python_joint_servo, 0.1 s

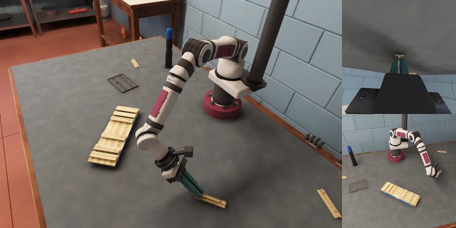R joints -20 66 71 24 80 21, 366 307 26, -43 56 -71, -79 -61 0, 5. Camera 667 580 685, -42 -63 -66, -85 53 4
arm.servo_j([-0.349, 1.159, 1.231, 0.411, 1.405, 0.375])
arm.gripper.move(0.005)

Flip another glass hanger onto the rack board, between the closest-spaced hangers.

arm.servo_j([-0.352, 1.090, 1.261, 0.383, 1.432, 0.402])
arm.gripper.move(0.000)
